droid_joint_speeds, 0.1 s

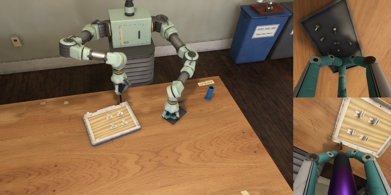R joints 106 33 -104 110 -111 99 -50, 462 -139 167, 1 -3 -100, 7 -100 3, 24, tips 0 -22 144, 17 9 144, -17 9 144. L joints 78 23 -90 66 -128 98 56, 607 162 9, 0 0 -100, 73 68 0, 0, tips 0 9 131, 7 -4 131, -7 -4 130. Torso joints 297. Base. Camera 1464 -190 1165, -67 15 -73, 20 98 2

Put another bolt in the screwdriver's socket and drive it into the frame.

[0.00, 0.00, 0.00, 0.00, 0.00, 0.00, 0.00, 0.94, 0.000, 0.000, 0.000, 0.000, 0.000, 0.000, 0.000, 0.000, 0.000, 0.12, 0.04, -0.01, 0.10, 0.03, 0.12, 0.00, 1.00, 0.000, -0.010, 0.005, 0.000, 0.000, 0.000, 0.000, 0.000, 0.000, 0.000, 0.000, 0.000, 0.00]
